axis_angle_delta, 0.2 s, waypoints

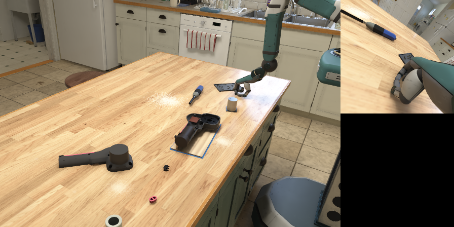R 492 -8 -5, 2 14 -99, 97 -25 -2, 0, tips 18 38 106, 19 52 107, 7 44 68. Base. Camera 85 1429 653, 44 -76 -47, -85 -52 4

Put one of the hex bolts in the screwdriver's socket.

position: 0.0 0.0 0.2; rotation: 0.59 0.43 0.69 0.1; thumb: 0.0 0.3 -0.1; index: 0.0 -0.2 -0.1; middle: 0.0 0.0 -0.2
base: 0.0 0.0 0.0
